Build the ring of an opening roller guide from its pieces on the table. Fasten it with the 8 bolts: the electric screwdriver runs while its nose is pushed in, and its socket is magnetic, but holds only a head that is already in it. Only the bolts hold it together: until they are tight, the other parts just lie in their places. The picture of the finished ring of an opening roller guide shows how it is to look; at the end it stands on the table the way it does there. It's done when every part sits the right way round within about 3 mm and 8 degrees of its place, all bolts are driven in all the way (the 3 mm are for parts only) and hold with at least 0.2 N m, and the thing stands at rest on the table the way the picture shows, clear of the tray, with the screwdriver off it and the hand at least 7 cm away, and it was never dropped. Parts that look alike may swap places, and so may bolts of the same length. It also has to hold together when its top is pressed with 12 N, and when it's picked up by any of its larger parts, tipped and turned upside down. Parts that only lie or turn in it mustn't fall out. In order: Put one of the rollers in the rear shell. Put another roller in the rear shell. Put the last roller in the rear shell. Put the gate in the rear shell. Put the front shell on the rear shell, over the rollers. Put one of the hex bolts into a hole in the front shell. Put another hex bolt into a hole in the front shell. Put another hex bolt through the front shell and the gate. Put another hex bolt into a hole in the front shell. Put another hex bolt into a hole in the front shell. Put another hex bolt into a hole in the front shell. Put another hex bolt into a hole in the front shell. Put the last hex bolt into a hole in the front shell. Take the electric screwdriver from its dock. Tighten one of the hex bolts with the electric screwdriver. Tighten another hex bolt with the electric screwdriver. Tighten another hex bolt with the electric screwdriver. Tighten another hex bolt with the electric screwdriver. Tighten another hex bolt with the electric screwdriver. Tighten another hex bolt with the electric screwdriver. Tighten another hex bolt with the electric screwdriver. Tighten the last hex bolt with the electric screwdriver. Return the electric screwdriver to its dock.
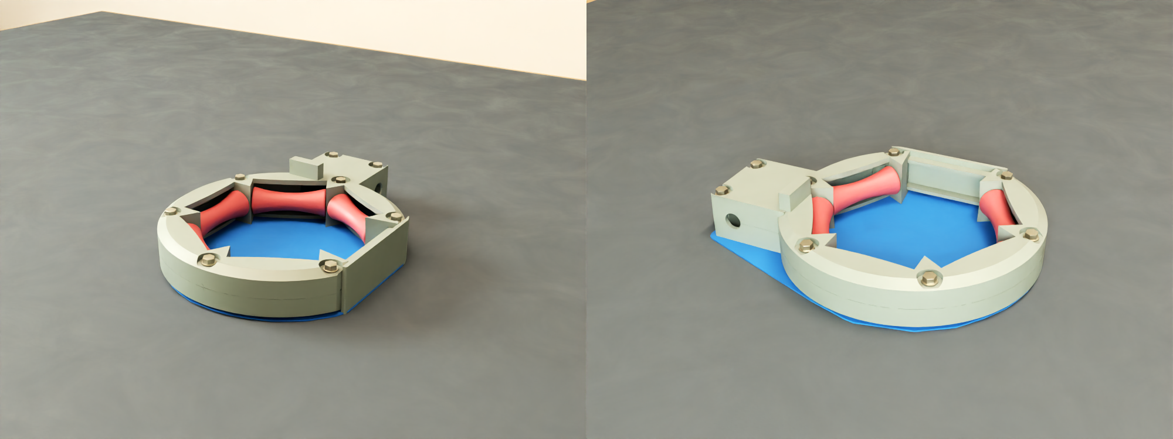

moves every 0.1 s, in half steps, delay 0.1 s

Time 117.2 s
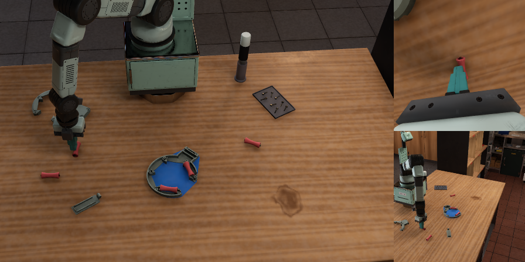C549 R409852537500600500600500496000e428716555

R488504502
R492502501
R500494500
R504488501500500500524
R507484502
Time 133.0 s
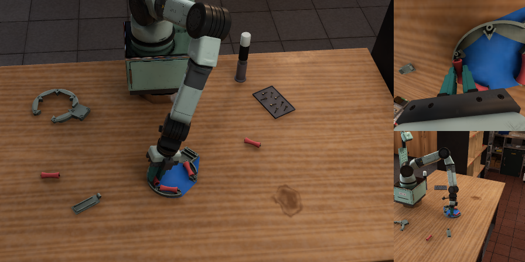C549 R480850505470595488588532535018e518724549

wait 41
R500500500497500499500
R502502499492500496500
R504504499488500495500
R502504499491500497500
R502506499
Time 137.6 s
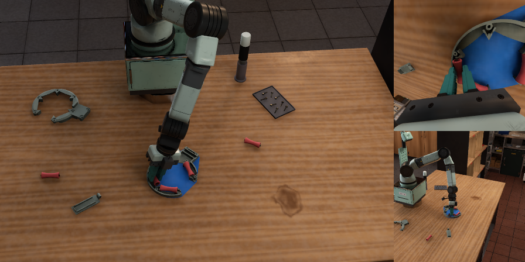C549 R480851505472595483589532533018e516723548

R501504502
R499502504
R499502503
R500504500
R500508500507500502500
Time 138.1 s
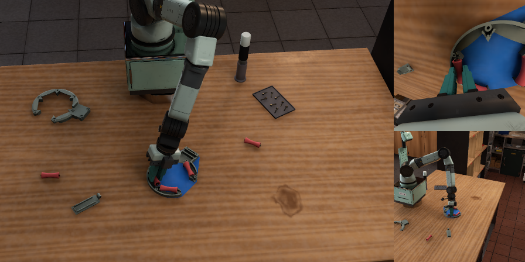C549 R481851506473594482589532533018e515723548

R499508498512500505500
R499506498510500505500
R502506499
R500506500
hold
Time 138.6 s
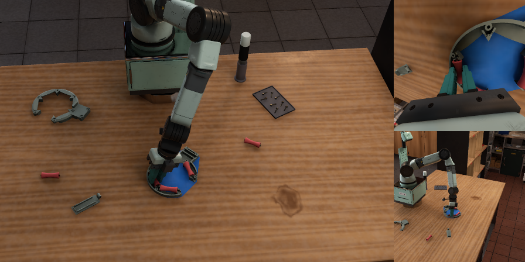C549 R481853505470595488588532535018e519727548

hold
hold
hold
hold
hold
hold
hold
hold
hold
hold
hold
R500504500
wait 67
R500504500502500499514
R500504500502500499509
hold
hold
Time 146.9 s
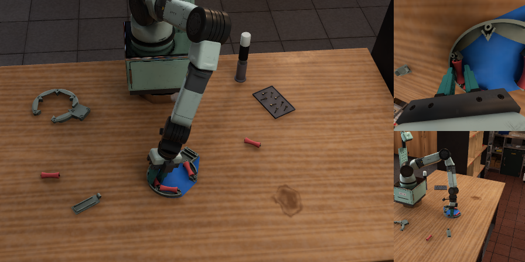C549 R481854505470595488588532535031e518727548

R502496499
R505486503
R512474505497498499500
R521460508496496495500
R536452514495490491493
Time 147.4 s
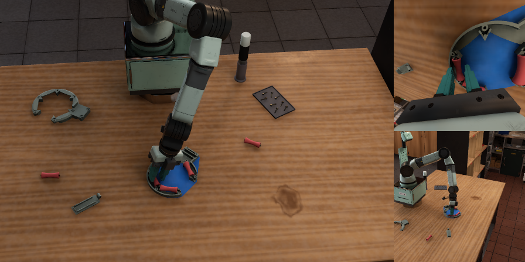C549 R483850506471595487588532536027e519725549

R548454518491484486500
R561464521488480483500
R570474522486476481504
R577484524485476480500
R582490527485476480500
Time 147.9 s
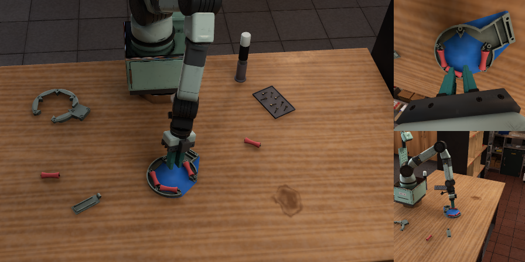C549 R498840511488596473585524548020e512709555

R585492530485474478500
R581494529487474479500
R581496529486476477500
R578498528486476477500
R580498527485476478500
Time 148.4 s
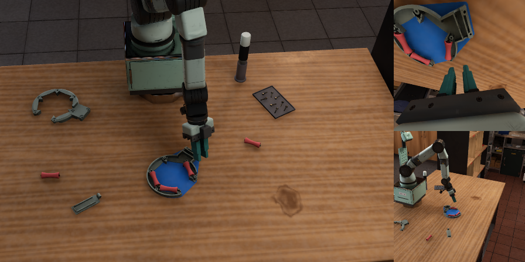C549 R520838519515591461575515564020e501704553

R585496530485476480500
R581496531487476479500
R579496532486474477500
R579496530485474478500
R579498530485476480500
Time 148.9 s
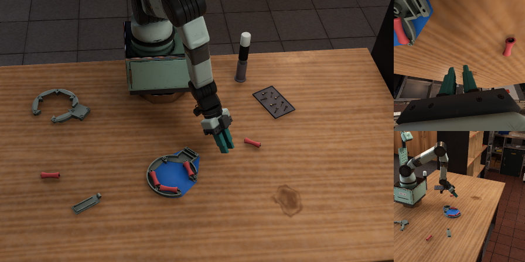C549 R543837527542579456561511578020e501710549

R583498530485476480500
R584496532485476480500
R580494533487476479500
R578494534487474479500
R573498531485476480500
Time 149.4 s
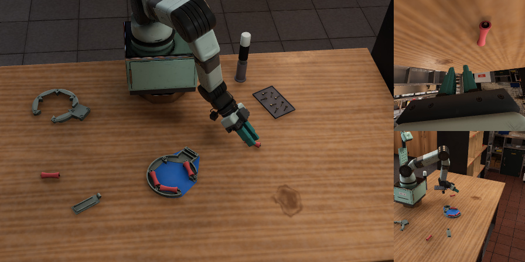C549 R565836535566563458544512589020e508720545

R572502530486478481500e523550486
R560512523489482485500
R542524512494488489500
R525528505498494494500
R511524501
